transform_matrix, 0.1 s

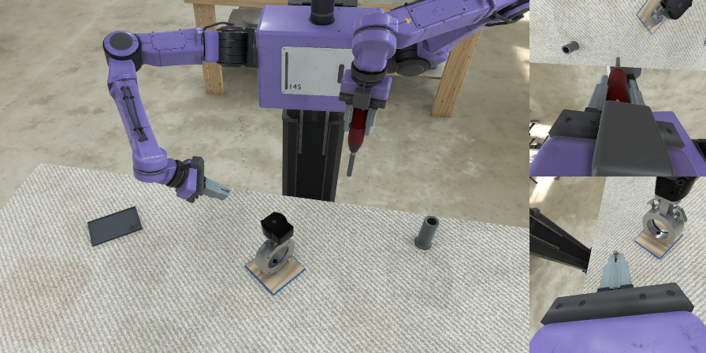R 416 -227 186, -21 73 -65, 98 17 -12, 3. L 386 96 413, 0 -1 -100, -21 -98 1, 35. Camera 1136 -5 1008, -69 -10 -72, -12 99 -3
right matrix: -0.026 0.977 -0.211 0.416 0.661 0.175 0.729 -0.227 0.750 -0.120 -0.651 0.186; gripper: 0.003
left matrix: 0.977 -0.212 -0.003 0.386 -0.212 -0.977 -0.011 0.096 0.000 0.012 -1.000 0.413; gripper: 0.035

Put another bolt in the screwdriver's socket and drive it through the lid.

right matrix: -0.037 0.971 -0.235 0.408 0.495 0.222 0.840 -0.155 0.868 -0.085 -0.489 0.211; gripper: 0.000
left matrix: 0.984 -0.177 -0.002 0.387 -0.177 -0.984 -0.011 0.040 0.000 0.012 -1.000 0.445; gripper: 0.000
